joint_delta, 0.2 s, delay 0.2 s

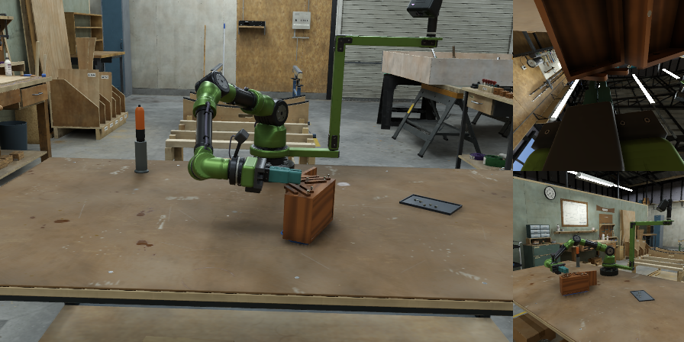R joints 38 67 37 70 21 96 27, 529 53 148, 7 100 -6, -100 7 0, 6. Camera 1688 -30 473, -97 -1 -26, -1 100 3

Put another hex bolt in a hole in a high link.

R500503499499500499498494
